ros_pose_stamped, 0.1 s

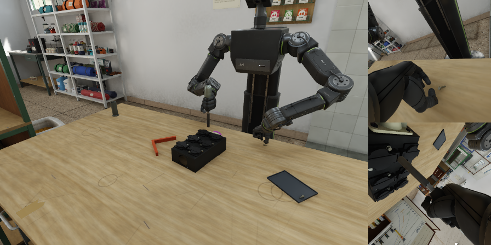R 556 -72 215, 96 -26 -14, 23 95 -20, 0, tips 30 54 86, 16 30 59, 5 26 62, -7 23 59, -18 23 58. L 374 173 25, -6 4 -100, 63 78 -1, 4, tips 15 -27 90, 15 -51 92, 5 -37 62, -8 -34 55, -18 -33 50. Base. Camera 1338 426 577, -72 -55 -42, -59 81 -5
right_pose: {position: {x: 0.5563, y: -0.0716, z: 0.2148}, orientation: {x: 0.022, y: 0.755, z: -0.152, w: 0.637}}
right_gripper: {position: 0.0000}
right_thumb: {thumb_x: 0.0295, thumb_y: 0.0535, thumb_z: 0.0859}
right_index: {index_x: 0.0165, index_y: 0.0304, index_z: 0.0585}
right_middle: {middle_x: 0.0046, middle_y: 0.0262, middle_z: 0.0621}
right_ring: {ring_x: -0.0072, ring_y: 0.0229, ring_z: 0.0589}
right_little: {little_x: -0.0177, little_y: 0.0230, little_z: 0.0580}
left_pose: {position: {x: 0.3743, y: 0.1726, z: 0.0254}, orientation: {x: -0.335, y: -0.942, z: -0.008, w: 0.036}}
left_gripper: {position: 0.0041}
left_thumb: {thumb_x: 0.0146, thumb_y: -0.0274, thumb_z: 0.0904}
left_index: {index_x: 0.0149, index_y: -0.0513, index_z: 0.0917}
left_middle: {middle_x: 0.0053, middle_y: -0.0368, middle_z: 0.0623}
left_ring: {ring_x: -0.0081, ring_y: -0.0335, ring_z: 0.0552}
left_little: {little_x: -0.0175, little_y: -0.0329, little_z: 0.0498}
base: {forward: 0.0000, left: 0.0000, turn_left: 0.000}

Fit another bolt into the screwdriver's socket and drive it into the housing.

right_pose: {position: {x: 0.5558, y: -0.0713, z: 0.2153}, orientation: {x: 0.022, y: 0.756, z: -0.151, w: 0.636}}
right_thumb: {thumb_x: 0.0288, thumb_y: 0.0552, thumb_z: 0.0853}
right_index: {index_x: 0.0168, index_y: 0.0373, index_z: 0.0474}
right_middle: {middle_x: 0.0040, middle_y: 0.0392, middle_z: 0.0492}
right_ring: {ring_x: -0.0090, ring_y: 0.0369, ring_z: 0.0449}
right_little: {little_x: -0.0186, little_y: 0.0339, little_z: 0.0370}
left_pose: {position: {x: 0.3740, y: 0.1722, z: 0.0254}, orientation: {x: -0.378, y: -0.925, z: -0.010, w: 0.034}}
left_gripper: {position: 0.0038}
left_index: {index_x: 0.0147, index_y: -0.0512, index_z: 0.0916}
left_middle: {middle_x: 0.0053, middle_y: -0.0369, middle_z: 0.0626}
left_ring: {ring_x: -0.0081, ring_y: -0.0337, ring_z: 0.0547}
left_little: {little_x: -0.0173, little_y: -0.0331, little_z: 0.0489}
base: {forward: 0.0000, left: 0.0001, turn_left: 0.000}
